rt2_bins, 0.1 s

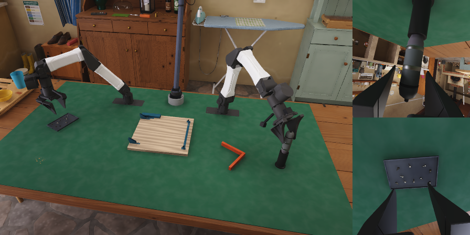R 339 -596 88, -1 1 -100, 96 -27 -1, 65. L 463 586 159, 70 48 -53, -57 82 1, 62. Camera 1441 267 916, -80 -15 -58, -18 98 0

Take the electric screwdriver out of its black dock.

0 128 128 128 128 128 128 35 132 131 127 130 125 128 44
